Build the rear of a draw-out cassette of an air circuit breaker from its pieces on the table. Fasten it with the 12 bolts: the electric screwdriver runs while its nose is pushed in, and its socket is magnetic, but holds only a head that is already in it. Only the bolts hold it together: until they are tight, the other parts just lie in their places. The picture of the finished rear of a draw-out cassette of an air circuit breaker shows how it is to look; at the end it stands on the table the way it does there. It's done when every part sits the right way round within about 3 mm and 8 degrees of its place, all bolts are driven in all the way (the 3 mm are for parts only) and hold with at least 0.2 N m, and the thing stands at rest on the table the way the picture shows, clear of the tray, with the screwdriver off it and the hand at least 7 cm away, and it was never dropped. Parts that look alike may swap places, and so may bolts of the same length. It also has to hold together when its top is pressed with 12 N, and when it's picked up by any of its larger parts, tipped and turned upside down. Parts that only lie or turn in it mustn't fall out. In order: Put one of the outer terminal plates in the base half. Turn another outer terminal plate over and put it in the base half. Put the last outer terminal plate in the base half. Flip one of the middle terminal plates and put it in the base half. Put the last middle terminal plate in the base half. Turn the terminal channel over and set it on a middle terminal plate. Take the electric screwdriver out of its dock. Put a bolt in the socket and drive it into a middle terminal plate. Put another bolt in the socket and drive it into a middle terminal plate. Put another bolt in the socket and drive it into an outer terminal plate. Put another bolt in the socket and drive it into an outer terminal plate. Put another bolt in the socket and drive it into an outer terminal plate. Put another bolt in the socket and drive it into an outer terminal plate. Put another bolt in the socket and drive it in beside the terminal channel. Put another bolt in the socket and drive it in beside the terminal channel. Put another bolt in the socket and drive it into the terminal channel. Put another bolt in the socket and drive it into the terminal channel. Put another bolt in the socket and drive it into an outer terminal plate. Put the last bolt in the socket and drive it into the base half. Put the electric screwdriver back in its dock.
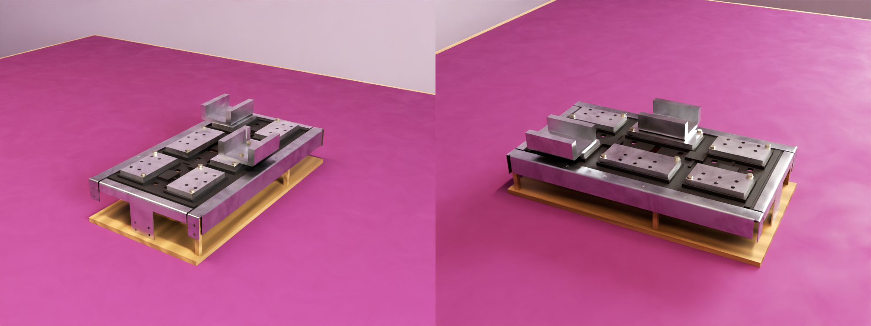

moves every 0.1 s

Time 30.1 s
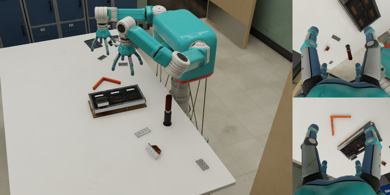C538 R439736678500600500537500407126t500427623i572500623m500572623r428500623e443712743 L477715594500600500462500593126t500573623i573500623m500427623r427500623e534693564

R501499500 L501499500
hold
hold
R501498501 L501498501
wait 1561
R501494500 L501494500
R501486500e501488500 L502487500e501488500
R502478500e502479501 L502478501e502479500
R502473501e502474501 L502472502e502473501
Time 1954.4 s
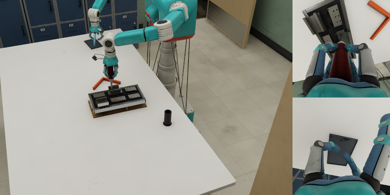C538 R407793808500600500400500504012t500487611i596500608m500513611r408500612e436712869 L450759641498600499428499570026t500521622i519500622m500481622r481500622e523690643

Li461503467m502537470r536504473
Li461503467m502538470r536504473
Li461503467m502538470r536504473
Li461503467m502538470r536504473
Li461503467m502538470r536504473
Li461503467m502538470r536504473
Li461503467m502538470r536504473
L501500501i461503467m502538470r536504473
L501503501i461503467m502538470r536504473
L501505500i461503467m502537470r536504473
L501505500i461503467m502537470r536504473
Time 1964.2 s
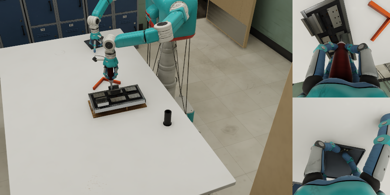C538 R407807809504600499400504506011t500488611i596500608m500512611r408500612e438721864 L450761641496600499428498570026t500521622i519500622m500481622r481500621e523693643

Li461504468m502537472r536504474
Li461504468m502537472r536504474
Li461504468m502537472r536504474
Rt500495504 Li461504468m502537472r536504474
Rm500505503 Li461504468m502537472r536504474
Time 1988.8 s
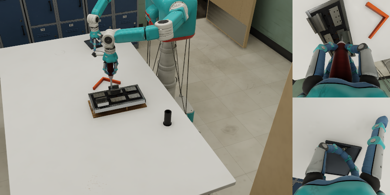C538 R407803808504600500400504506000t500495611i591500613m500505611r410500613e437719865 L450753641498600499428499570026t500520622i519500622m500481622r481500622e524690643

R500490500i500500499m500496497r502500502 Li462503469r537503471
Ri500500499 Lt500471481i462503468r537503471
Ri500500499r501500501 Li462503468r537503471
Ri501500500 Li462503469r537503471
Ri501500499 Lt500472482i462503469r537503471
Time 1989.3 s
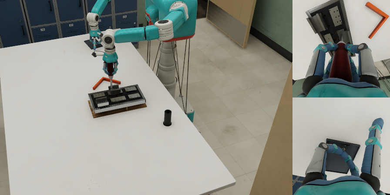C538 R406800808504600500400504506000t500495611i587500616m500505611r411500615e437717866 L450753641498600499428499570026t500520622i519500622m500481622r481500622e524690643

Ri501500499r501500501 Li462503469r537503471
Rt500502498i499500501m500497497 Li462503469r537503471
Ri497500502 Lt500471481i462503468r537503471
Ri497500502 Li462503469r537503471
Rt500502499i499500500m500497498 Li462503469r537503471
Lt500472482i462503469r537503471
Ri499500500r499500499 Li462503469r537503471
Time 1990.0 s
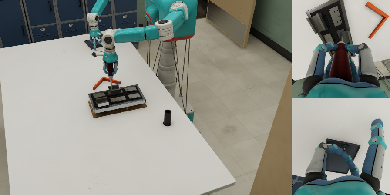C538 R406801808504600500400504506000t500495610i586500616m500505611r412500615e437717866 L450753641498600499428499570026t500520622i519500622m500481622r481500622e524690643

R502497499499500500500i498500501 L501495501i462503469r537503471
R504494497498500500500 L501492501t500471481i462503469m500538468r537503471
R506490495496500500500r501500501 L501488503502501500500i462503469r537503471
R509486491494500500500r502500501 L501485506503501500500i462503469r537503471
R512483487493500500500 L502486512506502501500t500472482i462503469r537503471
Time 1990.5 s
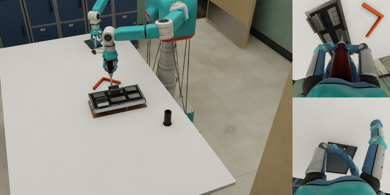C538 R409796804505600493400505506000t500495611i584500617m500505611r413500616e437716868 L450749643498600503429496570026t500520622i519500622m500481622r481500622e524689643

R514481485491500501500r501500500 L502489520509503501500i462503469r537503471
R514480484490500501500r502500501 L503494526512504500500i462503469r537503471
R514481485490499500500r502500501 L502497532515505500500t500471481i462503469r537503471
R515483484490499500500 L501500534517506501500i462503469r537503471
R515484484490500501500 L501501535517506502500t500471482i462503469r537503471
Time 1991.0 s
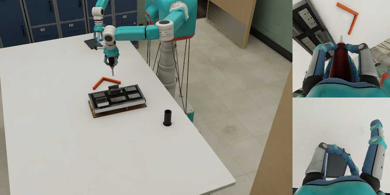C538 R417787795503597475400505504000t500495611i584500617m500505611r416500617e438714873 L451748659498596529436477573026t500520622i519500622m500481622r481500622e525690642

R515484483490500501500 L502500535517505502500t500472482i462503469r537503471
R515485483490500500500 L501500536517505502500i462503469r537503471e499507500
R515487483490500500500 L501502536517505503500t500471481i462503469r537503471
R515488483490500500500 L500502537517505503500i462503469r537503471
R515489483490500501500 L501502536517505503500i462503469r537503471
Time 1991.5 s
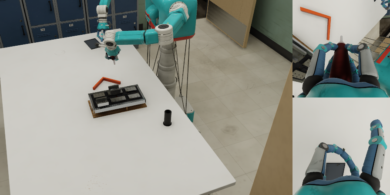C538 R424780784502590457400504503000t500495611i584500617m500505611r416500617e439715876 L451750680498581558444451567026t500520622i519500622m500481622r481500622e524696642

R515490484490500501500 L501502535517504503500i462503469r537503471
R515491484490500501500 L501501535517504504500i462503469r537503471
R515492483490500501500 L502501536517504504500i462503469r537503471
R515493482490499500500 L503501535516504504500i462503469r537503471
R515494483490499500500 L503501534516503505500i462503469r537503471
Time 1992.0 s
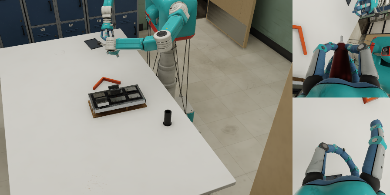C538 R432777774502581441400504502000t500495611i584500617m500505611r416500617e440719877 L452751699499559580453429552026t500520622i519500622m500481622r481500622e523706643

R515494483490500501500 L502502534515503504500i462503469r537503471
R515494483490500501500 L500503532512502503500i462503469r537503471
R515495483490500501500 L499504528508501503500i462503469r537503471
R515496483490500501500 L500505522505501502500i462503469r537503471e494509504
R516496484490500501500 L501504515i462503469r537503471
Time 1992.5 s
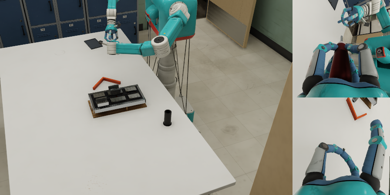C538 R440774765501569427400502501000t500495611i584500617m500505611r416500617e442726875 L452755715499545589458419540026t500520622i519500622m500481622r481500622e520715645

R515497484490500501500 L501502509501500500500i462503469r537503471
R515498484490500501500 L501500504i462503469r537503471
R516499483490500500500 Li462503469r537503471
R515500483490500501500 Li462503469r537503471
R515500483490500501500 Li462503469r537503471
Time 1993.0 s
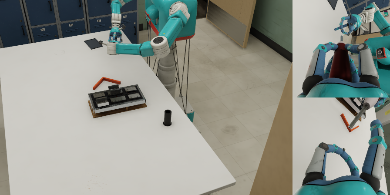C538 R448774755500554416400501501000t500495611i584500617m500505611r416500617e447739873 L452755716499544590458418540026t500520622i519500622m500481622r481500622e519716646

R514499485491500501500 Li462503469r537503471
R512499487492500501500 Li462503469r537503471
R509499491494500501500 Li462503469r537503471
R506498495496500500500 Li462503469r537503471
R503498497 Li462503469r537503471
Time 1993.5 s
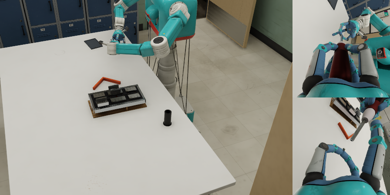C538 R452774749500544410400500501000t500495611i584500617m500505611r416500617e452748870 L452755716499544590458419540026t500520622i519500622m500481622r481500622e520716646

Li462503469r537503471
Li462503469r537503471
Li462503469r537503471
Li462503469r537503471
Li462503469r537503471
Li462503469r537503471
Li462503469r537503471
Li462503469r537503471
Li462503469r537503471
Li462503469r537503471
Li462503469m500539468r537503471
Li462503469r537503470
Li462503469r537503470
Li462503469r537503470
Li462503469r537503471
Li462503469r537503471
Li462503469r537503471
Li462503469r537503470
Li462503469r537503470
Li462503469r537503470
Li462503469r537503470
Li462503469r537503470
Li462503469r537503470
Li462503469r537503470
Li462503469r537503470
Li462503469r537503470
Li462503469r537503470
Li462503469r537503470
Li462503469r537503470
Li462503469r537503470
Li462503469r537503470
Li462503469r537503470
Li462503469r537503470
Li462503469r537503470
Li462503469r537503470
Li462503469r537503470
Li462503469r537503470
Li462503469m500539467r537503470
Li462503469r537503470
Li462503469r537503470
Li462503469r537503470
Li462503469r537503470
Li462503469r537503470
Li462503469r537503470
Li462503469r537503470
Rt500502498 Li462503469r537503470
Li462503469r537503470
Li462503469r537503470
Li462503469r537503470
Li462503469r537503470
Li462503469r537503470
Li462503469r537503470
Li462503469r537503470
Li462503469r537503470
Li462503469r537503470
Li462503469r537503470
Li462503469r537503470
Li462503469r537503470
Li462503469r537503470
Li462503469r537503470
Li462503469r537503470
L502497501499500501500i462503470r537503471
L502496503497500501500i462503470r537503471
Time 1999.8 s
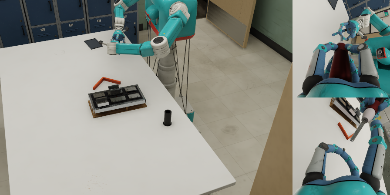C538 R452774749499544410400500501000t500495610i584500617m500505611r416500617e452748870 L452755716499545589458419540026t500520622i519500622m500481622r481500622e520716645

L503493505495499501500i462503470r537503471
L503490507492499501500i462503470r537503471
L505488509489499501500i462503470r537503471
L506487511488499501500i462503470r537503471
L505487510488499501500i462503470r537503471
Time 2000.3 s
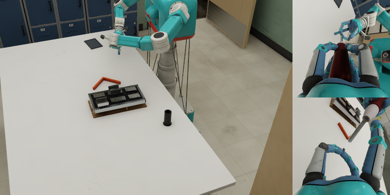C538 R452774749499544410400500501000t500495610i584500617m500505611r416500617e452748870 L454752720496559581459425552026t500520622i519500622m500481622r481500622e519708644

L504489508489499501500i462503470r537503471
L503492506493499501500i462503470r537503471
L503494504496500501500i462503470r537503471
L502495502498500500500i462503470r537503471
Li462503470r537503471
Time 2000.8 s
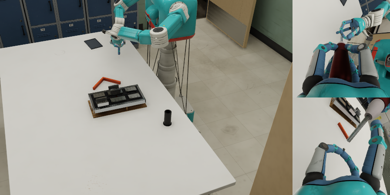C538 R452774749499544410400500501000t500495610i584500617m500505611r416500617e452748870 L455749723495568573459432561026t500520622i519500622m500481622r481500622e518701645

Li462503470r537503471
Li462503470r537503471
Li462503470r537503471
Li462503470r537503471
Li462503470r537503471
Li462503470r537503471
Li462503470r537503471
Li462503470r537503471
Li462503470r537503471
Li462503470r537503471
Li462503470r537503471
Li462503470r537503471
Li462503470r537503471
Li462503470r537503471
Li462503470r537503471
Li462503470r537503471
Lt500471482i462503470r537503471
Li462503470r537503471
Li462503470r537503471
Li462503470r537503471
Li462503470r537503471
Li462503470r537503471
Li462503470r537503471
Li462503470r537503471
Li462503470r537503471
Li462503470r537503471
Li462503470r537503471
Li462503470r537503471
Li462503470r537503471
Li462503470r537503471
Li462503470r537503471
Li462503470r537503471
Li462503470r537503471
Li462503470r537503471
Li462503470r537503471
Li462503470r537503471
Li462503470r537503471
Li462503470r537503471
Li462503470r537503471
Li462503470r537503471
Li462503470r537503471
Li462503470r537503471
Li462503470r537503471
Li462503470r537503471
Li462503470r537503471
Li462503470r537503471
Lt500471481i462503470r537503471
Li462503470r537503471
Li462503470r537503471
Li462503470r537503471
Li462503470r537503471
Li462503470r537503471
Li462503470r537503470
Li462503470r537503470
Li462503470r537503470
Li462503470r537503470
Li462503470r537503470
Li462503470r537503470
Li462503470r537503470
Li462503470r537503470
Li462503470r537503470
Li462503470r537503470
Li462503470r537503470
Li462503470r537503470
Li462503470r537503470
Li462503470r537503470
Li462503470r537503470
Li462503470r537503470
Li462503470r537503470
Li462503470r537503470
Li462503470r537503470
Li462503470r537503470
Li462503470r537503470
Li462503470r537503470
Li462503470r537503470
Li462503470r537503470
Li462503470r537503470
Li462503470r537503470
Li462503470r537503470
Li462503470r537503470
Li462503470r537503470
Li462503470r537503470
Li462503470m500539466r537503470
Li462503470r537503470
Li462503470r537503470
Li462503470r537503470
Li462503470r537503470
Li462503470r537503470
Li462503470r537503470
R502497499i501500500m500498499 Li462503470r537503470
R502496497t500502499i502500499r498500499 Li462503470r537503470
